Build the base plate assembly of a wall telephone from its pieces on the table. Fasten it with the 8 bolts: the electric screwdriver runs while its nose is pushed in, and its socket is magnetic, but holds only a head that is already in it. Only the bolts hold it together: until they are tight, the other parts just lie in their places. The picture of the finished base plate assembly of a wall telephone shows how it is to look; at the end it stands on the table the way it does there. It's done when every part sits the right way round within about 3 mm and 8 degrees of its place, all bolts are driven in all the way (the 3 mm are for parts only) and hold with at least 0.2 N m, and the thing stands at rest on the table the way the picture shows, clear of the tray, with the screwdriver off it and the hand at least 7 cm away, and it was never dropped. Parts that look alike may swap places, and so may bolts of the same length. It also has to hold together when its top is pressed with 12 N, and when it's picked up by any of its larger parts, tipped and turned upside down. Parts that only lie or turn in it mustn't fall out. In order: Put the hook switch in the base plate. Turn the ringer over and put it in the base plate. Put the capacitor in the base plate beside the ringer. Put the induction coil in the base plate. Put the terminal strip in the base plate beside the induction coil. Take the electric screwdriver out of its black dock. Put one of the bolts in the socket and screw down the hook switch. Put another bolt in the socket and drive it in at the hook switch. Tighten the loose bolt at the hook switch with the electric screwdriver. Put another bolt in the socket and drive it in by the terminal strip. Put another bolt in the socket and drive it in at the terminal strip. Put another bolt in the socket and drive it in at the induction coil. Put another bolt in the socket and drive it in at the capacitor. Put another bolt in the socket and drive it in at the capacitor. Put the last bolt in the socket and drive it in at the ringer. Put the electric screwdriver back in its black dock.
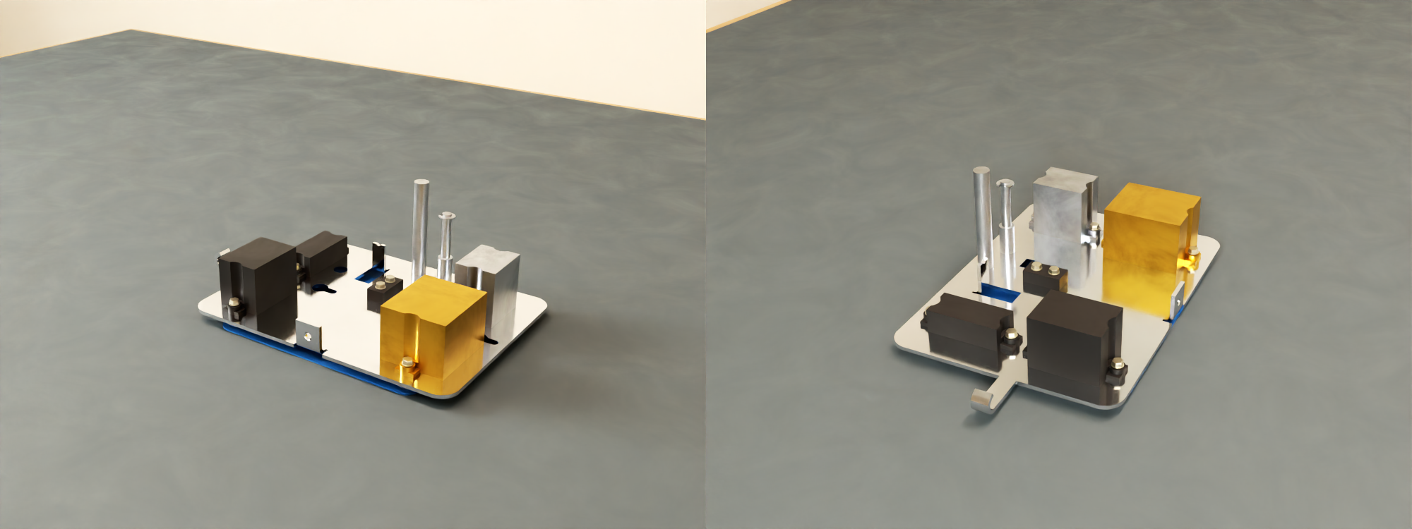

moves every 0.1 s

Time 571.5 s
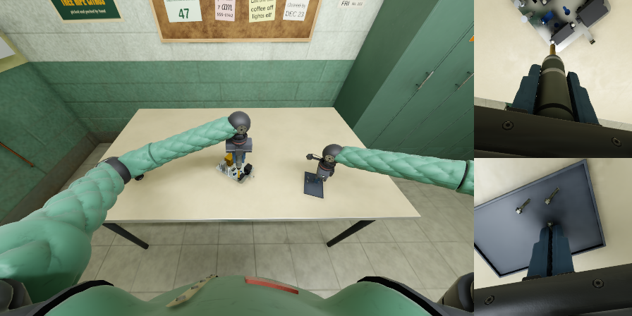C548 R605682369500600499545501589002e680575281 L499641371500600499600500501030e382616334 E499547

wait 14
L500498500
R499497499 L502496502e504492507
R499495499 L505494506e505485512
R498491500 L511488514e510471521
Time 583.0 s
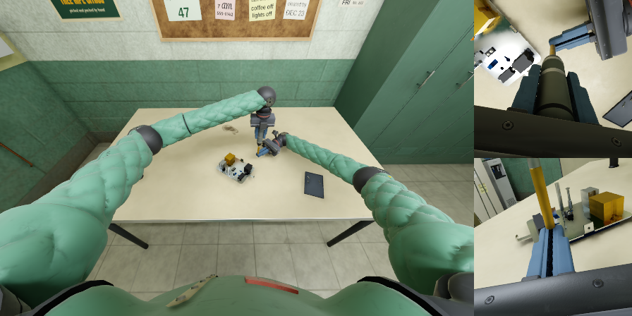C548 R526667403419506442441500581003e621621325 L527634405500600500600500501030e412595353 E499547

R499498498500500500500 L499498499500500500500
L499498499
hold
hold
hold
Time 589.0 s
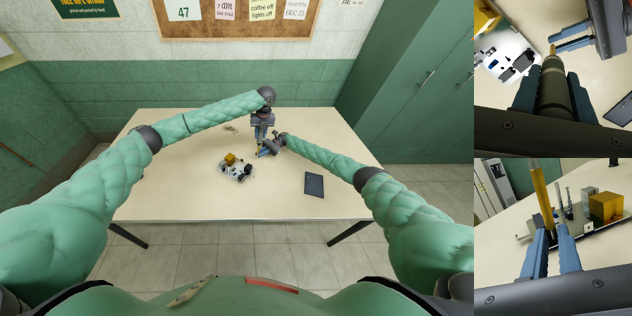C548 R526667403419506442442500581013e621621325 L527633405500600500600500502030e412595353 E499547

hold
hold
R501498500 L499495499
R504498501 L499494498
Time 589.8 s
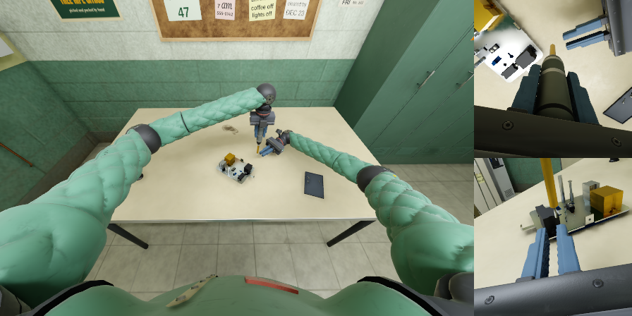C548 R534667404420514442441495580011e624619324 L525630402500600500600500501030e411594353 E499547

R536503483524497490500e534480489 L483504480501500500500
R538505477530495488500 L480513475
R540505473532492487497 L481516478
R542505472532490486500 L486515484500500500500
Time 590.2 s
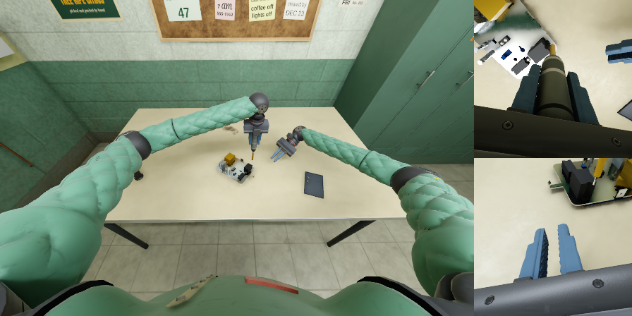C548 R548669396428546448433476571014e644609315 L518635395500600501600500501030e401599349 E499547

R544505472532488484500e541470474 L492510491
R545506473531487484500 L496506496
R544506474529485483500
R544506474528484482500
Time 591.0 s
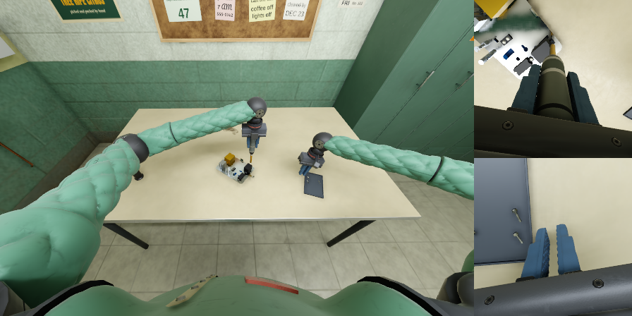C548 R585674375483598489402484510011e674585288 L516639393500600501600500501030e399601348 E499547

R527500484513487485500
R517498488508492490500
R508498494504496495500
hold
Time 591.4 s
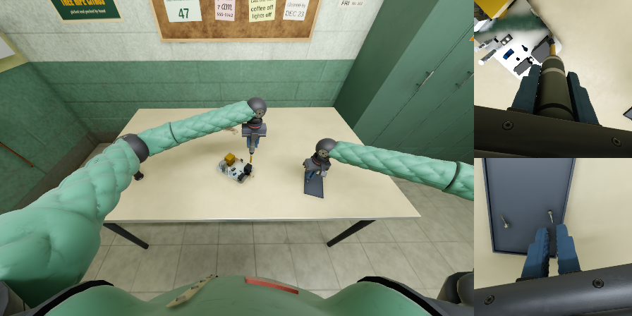C548 R593674370500600502400500495011e678582282 L516639394500600501600500502030e399601348 E499547

L499498499
hold
hold
hold
hold
hold
R499498499
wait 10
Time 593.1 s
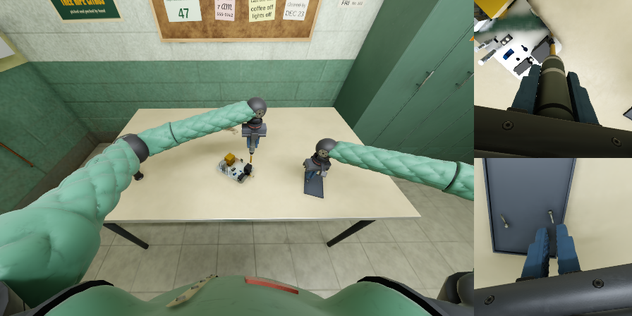C548 R593674370499600502400500495011e678581281 L516639393500600501600500502030e399601348 E499547

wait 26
L499498499
hold
L499500499
L500502499
L500503499
L500502499
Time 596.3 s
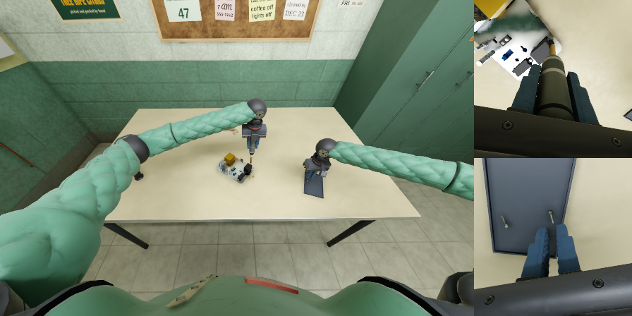C548 R593674370499600502400500495011e678581281 L516640394500600501600500502030e399602348 E499547

L499502499
L499502499
L498502498
L498502498
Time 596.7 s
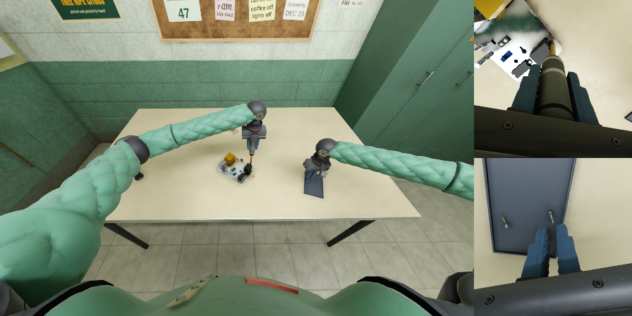C548 R593674370499600502400500495011e678581281 L516642394500600501600500502030e399602348 E499547

L498502498
L498502499
L499502499
L499502499
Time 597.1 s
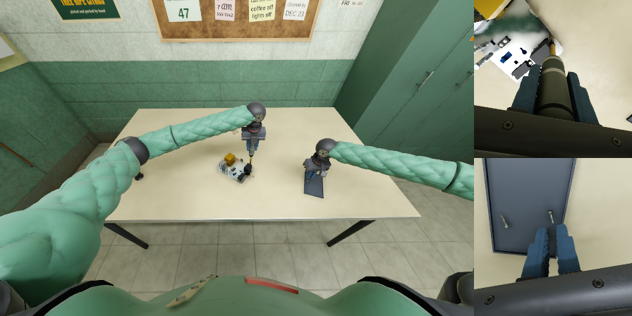C548 R593674370499600502400500495011e678582281 L516644393500600501600500502030e399603347 E499547

L499502498
L499502499
L499502499
L499501499
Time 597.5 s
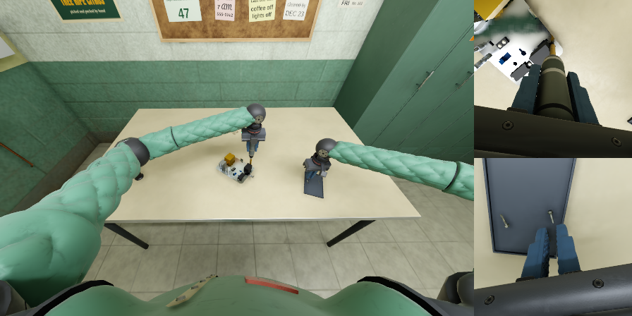C548 R593674370499600502400500495011e678581281 L516646393500600501600500502030e399604347 E499547

L499501499
hold
hold
hold
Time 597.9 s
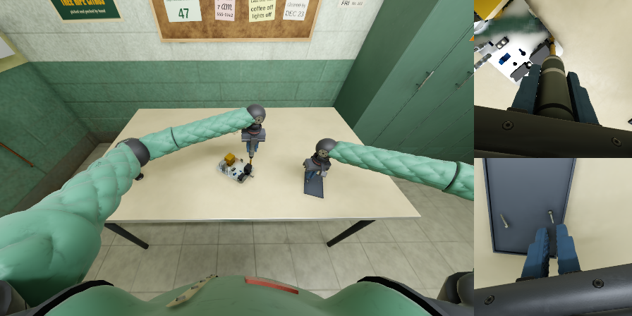C548 R593674370499600502400500495011e678582282 L516647394500600501600500502030e399605347 E499547

hold
hold
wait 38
L499500499
L499502499
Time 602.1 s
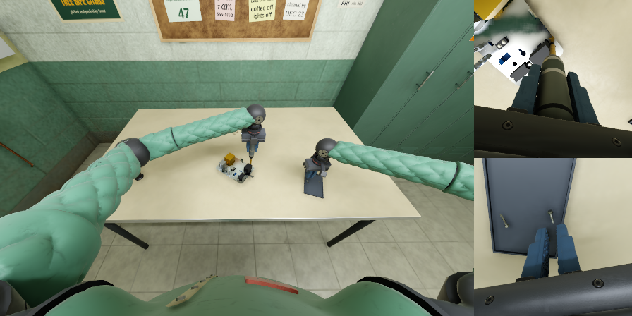C548 R593674370499600502400500495011e678582282 L516647394500600501600500502030e399605347 E499547

hold
L499502499
L499503499
hold
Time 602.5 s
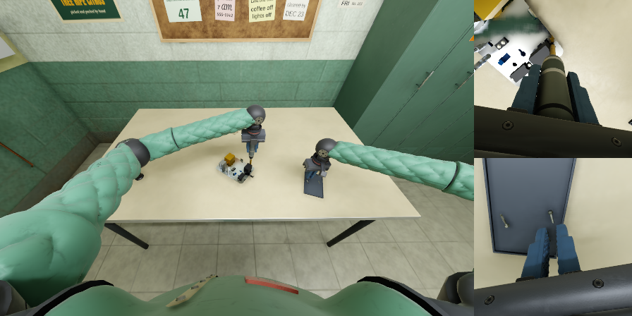C548 R593674370499600502400500495011e678582282 L516647394500600501600500502030e399605347 E499547

hold
L499502499
L499503499
hold
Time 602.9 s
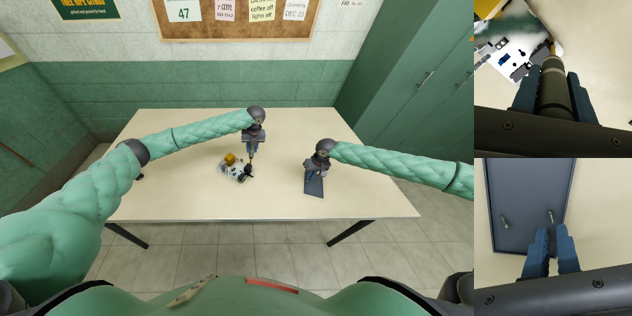C548 R593674370499600502400500495011e678582282 L516648394500600501600500502030e399605347 E499547

L499503499
hold
hold
L499503499
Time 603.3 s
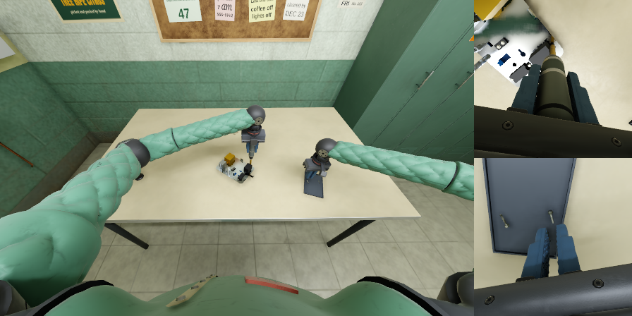C548 R593674370499600502400500495011e678582282 L516648394500600501600500502030e399605347 E499547

hold
hold
hold
L499503499
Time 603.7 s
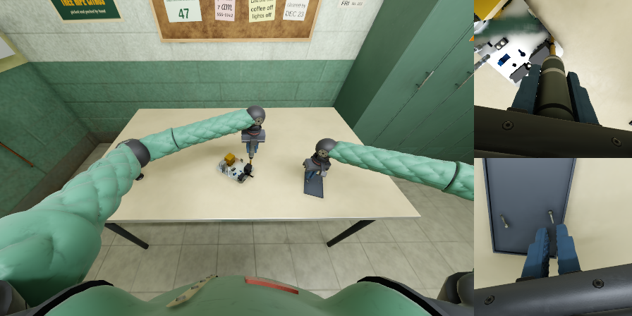C548 R593674371499600502400500495011e678582282 L516648394500600501600500502030e399605347 E499547

hold
hold
L499503499
hold
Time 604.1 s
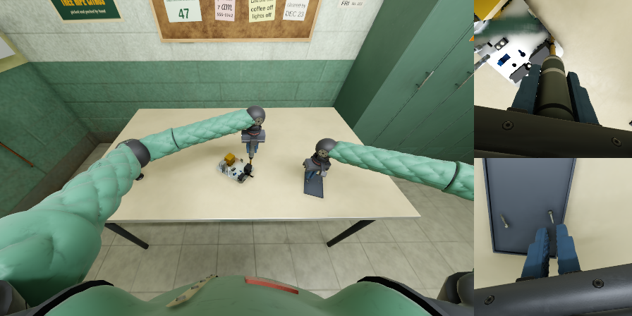C548 R593674371499600502400500495011e678582282 L516648394500600501600500502030e399606347 E499547

hold
L499503499
hold
L499503499
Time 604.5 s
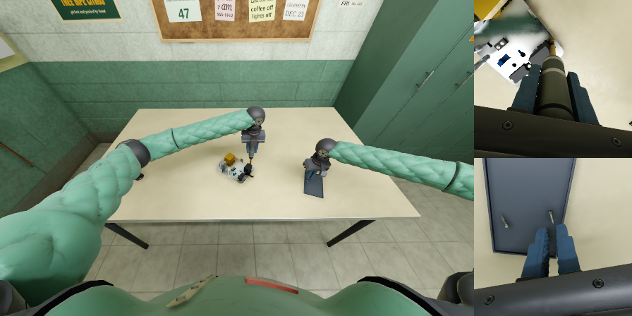C548 R593674371499600502400500495011e678582282 L516648394500600501600500502030e399606347 E499547

hold
hold
L499503499
hold
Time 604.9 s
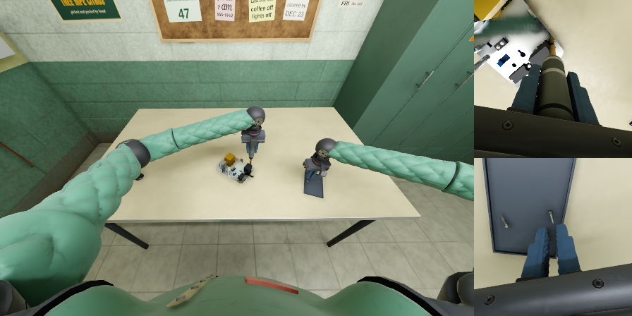C548 R593674371499600502400500495011e678582282 L516648394500600501600500502030e399606347 E499547

L499503499
hold
hold
L499503499
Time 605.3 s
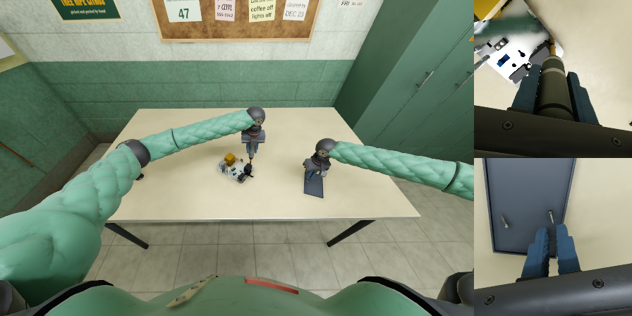C548 R593674371499600502400500495011e678582282 L516649394500600501600500502030e399606347 E499547

hold
L499503499
hold
L499503499
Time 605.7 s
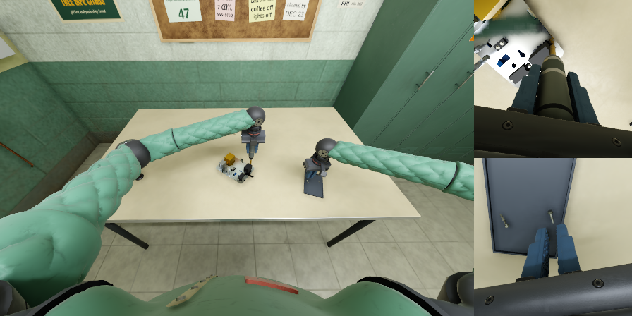C548 R593674371499600502400500495011e678582282 L516649394500600501600500502030e399606347 E499547

hold
L499503499
hold
L499503499
